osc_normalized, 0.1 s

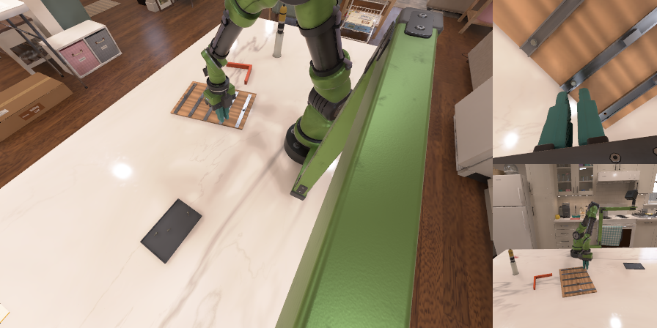R 324 56 43, 1 0 -100, -34 -94 0, 13. Camera 12 442 530, 24 -44 -87, -88 -48 0

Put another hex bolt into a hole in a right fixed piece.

[-0.002, 0.010, 0.009, 0.000, 0.000, 0.021, 0.45]
